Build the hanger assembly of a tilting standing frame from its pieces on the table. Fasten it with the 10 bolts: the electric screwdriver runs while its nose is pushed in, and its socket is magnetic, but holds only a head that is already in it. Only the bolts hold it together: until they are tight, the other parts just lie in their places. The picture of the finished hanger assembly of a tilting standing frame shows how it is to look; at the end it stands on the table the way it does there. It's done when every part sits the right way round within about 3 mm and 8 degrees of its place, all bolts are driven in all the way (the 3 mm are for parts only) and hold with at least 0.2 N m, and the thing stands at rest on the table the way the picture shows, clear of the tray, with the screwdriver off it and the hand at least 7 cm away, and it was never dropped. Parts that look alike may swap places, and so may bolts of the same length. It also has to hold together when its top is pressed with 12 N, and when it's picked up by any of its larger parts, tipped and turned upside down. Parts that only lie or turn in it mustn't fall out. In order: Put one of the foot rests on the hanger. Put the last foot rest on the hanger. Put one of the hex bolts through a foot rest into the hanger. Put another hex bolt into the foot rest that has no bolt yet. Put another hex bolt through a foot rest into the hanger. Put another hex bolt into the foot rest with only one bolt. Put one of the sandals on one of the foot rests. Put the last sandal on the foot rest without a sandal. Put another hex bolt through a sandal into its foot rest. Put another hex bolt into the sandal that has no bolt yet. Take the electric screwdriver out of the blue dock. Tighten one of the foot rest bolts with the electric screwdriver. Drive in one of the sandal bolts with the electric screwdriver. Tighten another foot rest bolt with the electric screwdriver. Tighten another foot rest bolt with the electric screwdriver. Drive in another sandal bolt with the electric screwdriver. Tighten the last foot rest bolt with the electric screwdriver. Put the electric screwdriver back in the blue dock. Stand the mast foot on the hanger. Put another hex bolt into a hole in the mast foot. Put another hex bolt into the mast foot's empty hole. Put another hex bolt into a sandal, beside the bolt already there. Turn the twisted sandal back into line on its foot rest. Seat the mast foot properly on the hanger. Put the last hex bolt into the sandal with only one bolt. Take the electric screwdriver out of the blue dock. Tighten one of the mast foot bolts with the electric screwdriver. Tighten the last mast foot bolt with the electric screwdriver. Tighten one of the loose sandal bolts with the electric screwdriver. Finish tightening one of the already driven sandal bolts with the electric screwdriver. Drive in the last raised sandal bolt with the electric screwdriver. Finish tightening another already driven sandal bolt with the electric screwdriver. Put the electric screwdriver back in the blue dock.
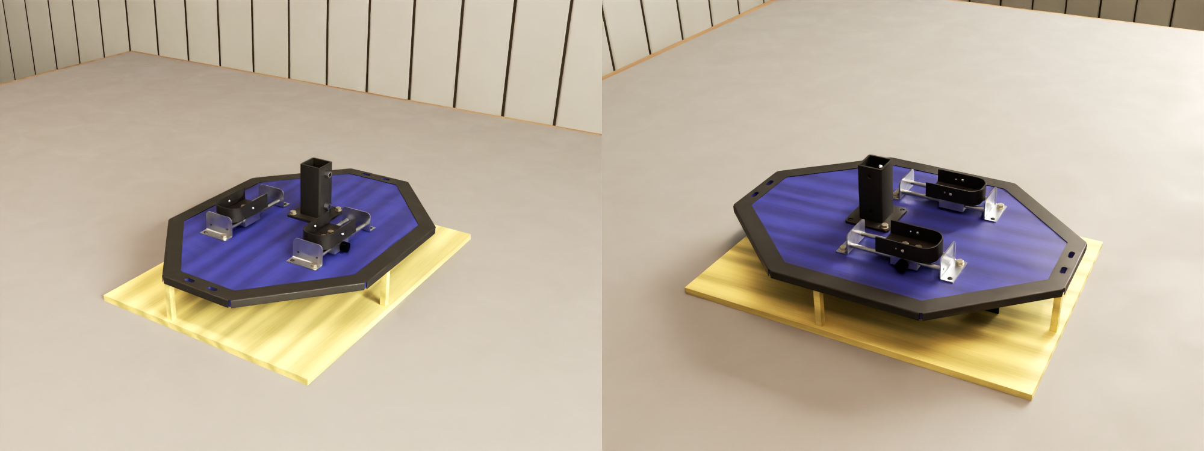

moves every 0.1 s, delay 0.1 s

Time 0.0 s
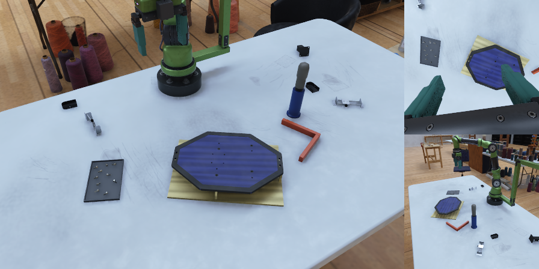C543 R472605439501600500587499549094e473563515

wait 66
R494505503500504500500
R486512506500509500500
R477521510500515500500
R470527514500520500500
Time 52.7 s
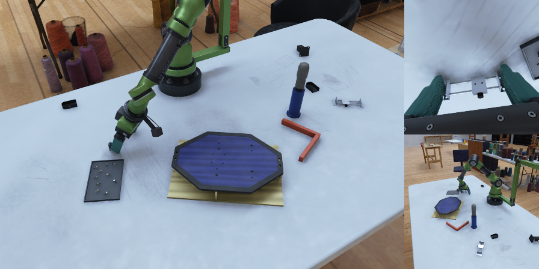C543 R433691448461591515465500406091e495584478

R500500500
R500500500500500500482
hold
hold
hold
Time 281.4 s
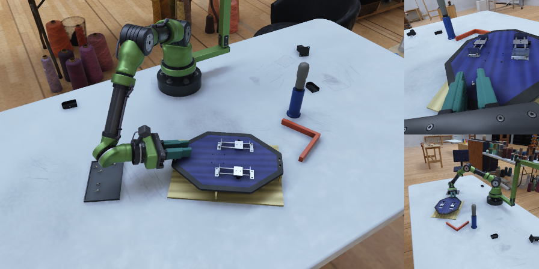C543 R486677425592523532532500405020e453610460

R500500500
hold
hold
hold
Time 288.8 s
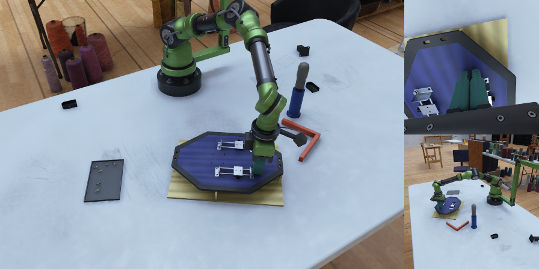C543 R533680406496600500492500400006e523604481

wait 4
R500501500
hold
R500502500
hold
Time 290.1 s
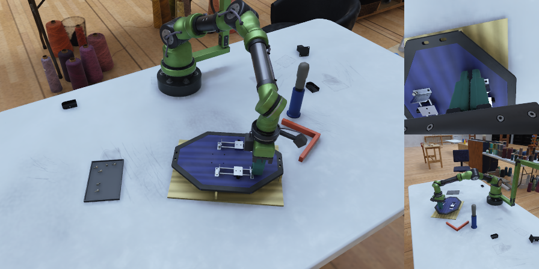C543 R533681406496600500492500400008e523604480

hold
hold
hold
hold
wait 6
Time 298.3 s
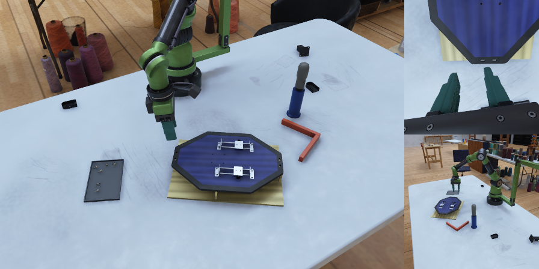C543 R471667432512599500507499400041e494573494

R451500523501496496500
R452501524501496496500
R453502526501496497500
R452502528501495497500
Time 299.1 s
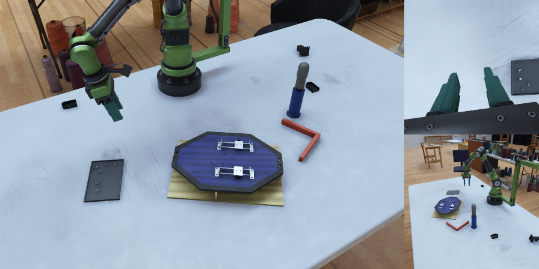C543 R429668454524597504520500402041e472572490

R457506534501495496500e472510489
R458507534501495496500
R459509535501495496500
R459510535502495496500
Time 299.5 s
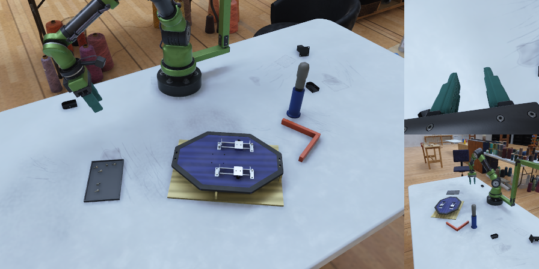C543 R411671468530595507527499404041e459576486

R459510536502495496500e464520491
R459509535502495496500e466526487
R459508534501495496500e467532485
R461509533501496496500e467535486
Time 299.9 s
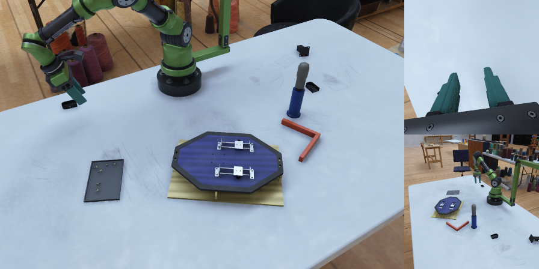C543 R391676485536592513534499406041e440588480

R466509530501496497500e470534490
R474507523501497498500e478533490
R483504515501498499500e487528490
R492502506
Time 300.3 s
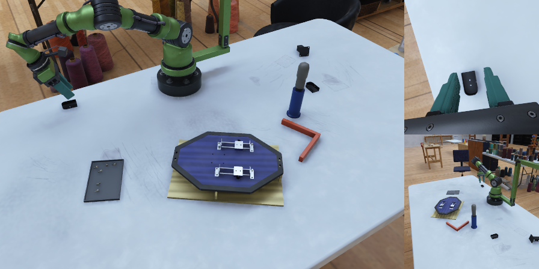C543 R380678495539591515538499408041e431599477

hold
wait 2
R500499500
hold
R500500500
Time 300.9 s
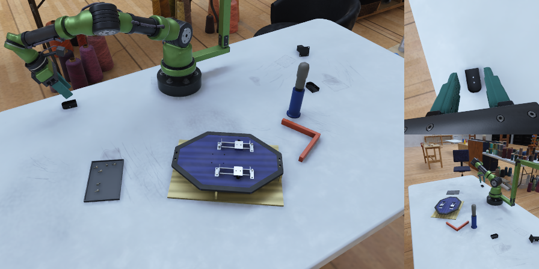C543 R379679496539591516539499408041e430603475

hold
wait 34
R501507501e500508495
R502516501e499518490
R503521501e500522487
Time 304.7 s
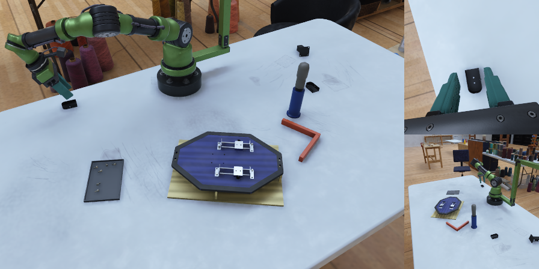C543 R379682496539591516539499408041e430606473

R503521502e501522488
R504518502
R505515502
R504510502
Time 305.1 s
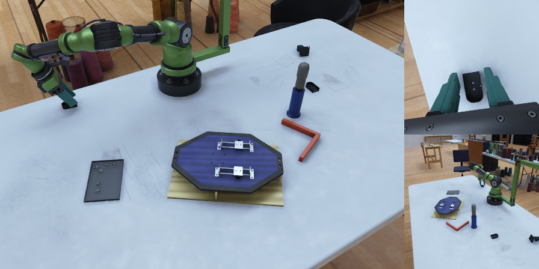C543 R380689497539591516539499408041e430613470

hold
hold
R500500500500500500478
hold
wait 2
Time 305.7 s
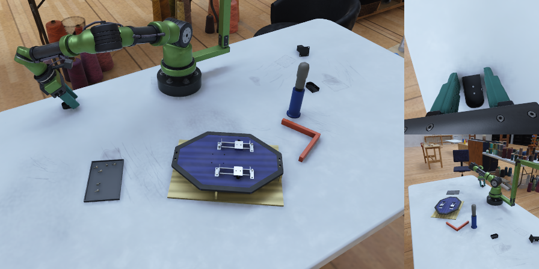C543 R381691497539591516539499408041e430614469

hold
hold
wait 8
R501498500e501502498
R502489498500499500500
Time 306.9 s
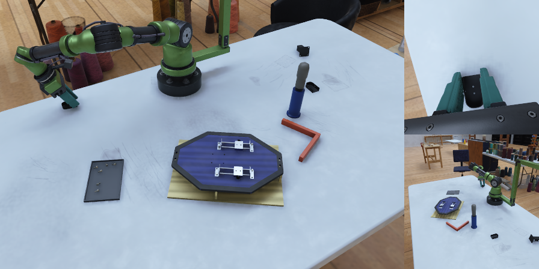C543 R381691497539591516539499408029e430614469

R506481495500496500500
R518478486500488500500
R530481476500481500500
R536484468501476499500e551482485
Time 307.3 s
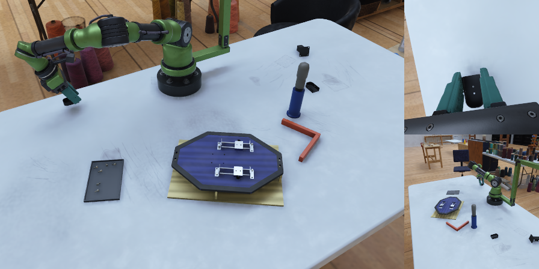C543 R387683493536591520550499413030e436609468

R537486464501473499500
R539487464500472499500
R540488465500473500500e554484498
R540488465500473500500
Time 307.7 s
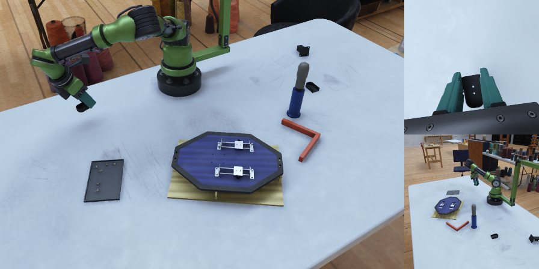C543 R403677478525591533579500439030e459600463

R540488464500473499500
R541488465500473499500e547488511
R543488466500472500500
R545489469500472500500
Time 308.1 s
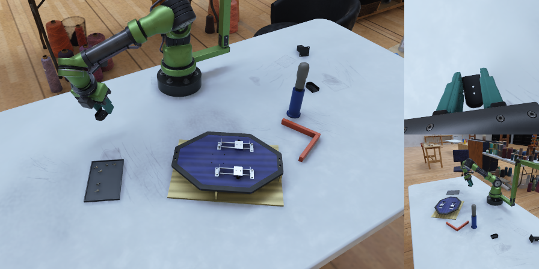C543 R421672463510591540597500476030e481594466

R547491471501472499500
R548492474501472500500e537492521
R549493475500472500500
R551495477500473499500
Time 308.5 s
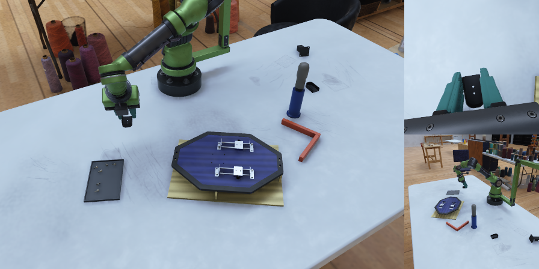C543 R441668451492591541598501518029e498589475

R552497478500473499500e528496523
R552498480500473500500
R552499482500473500500
R553500484500473499500
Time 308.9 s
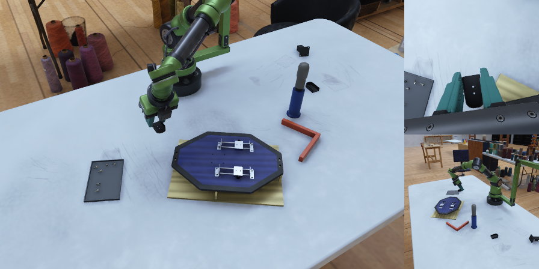C543 R464667442476591535583500556029e511587485

R554501486500473499500e519500521
R555501488500474500500
R556501487500474500500
R555502487500474500500
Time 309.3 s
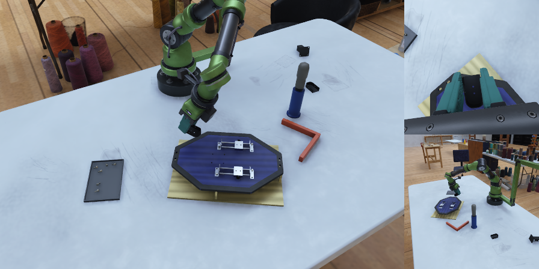C543 R488667437465591523555500584029e519587494

R554502487500474500500e515507512
R553503488500475499500
R547505490500478499500
R531512493500485500500
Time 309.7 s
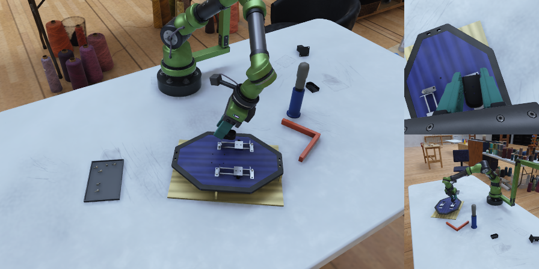C543 R511668431459591509520500598029e525590499

R516517496499493500500
R505512498499498499500
R501504500
hold
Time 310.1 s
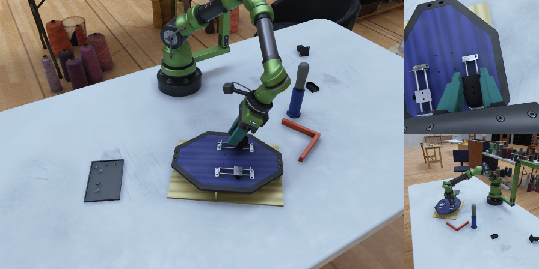C543 R517673430458591504510500600029e528593499

R500500500
hold
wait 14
R500503500500499501500
R500507500
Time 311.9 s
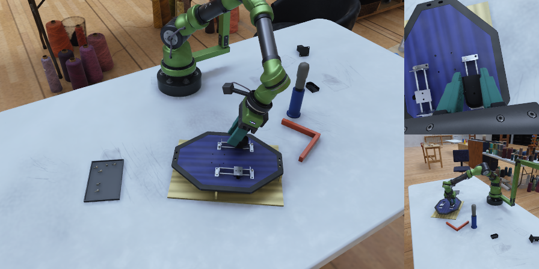C543 R517673430459591504510500600029e528593499

R500507500500499501500
R500503500500499500500
hold
hold
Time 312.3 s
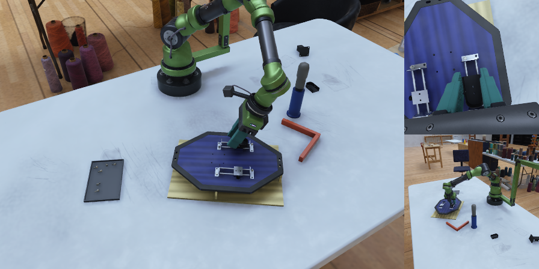C543 R517675430458591503508500600029e529594499

hold
hold
R499500500
R499500501
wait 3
